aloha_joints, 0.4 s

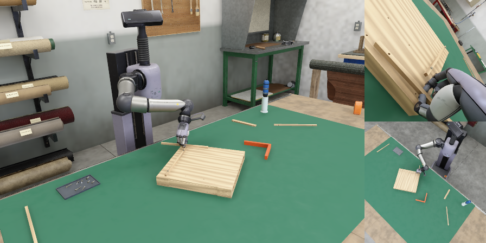R joints 82 53 86 105 -128 -103 124, 499 -239 35, 0 0 -100, 31 -95 0, 0, tips 15 31 90, 16 47 91, 5 37 53, -8 36 47. Torso joints 675. Base. Camera 1250 -1227 654, -57 74 -37, 80 59 -4
[1.430, 0.917, 1.504, 1.830, -2.232, -1.797, 2.160, 0.00, 0.015, 0.031, 0.090, 0.016, 0.047, 0.091, 0.005, 0.037, 0.053, -0.008, 0.036, 0.047, 0.675, 0.000, 0.000, 0.000]

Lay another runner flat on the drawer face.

[1.850, 0.803, 0.930, 1.817, -1.991, -1.521, 2.319, 0.00, 0.016, 0.035, 0.089, 0.017, 0.044, 0.089, 0.005, 0.037, 0.053, -0.008, 0.036, 0.047, 0.684, 0.000, 0.000, 0.000]
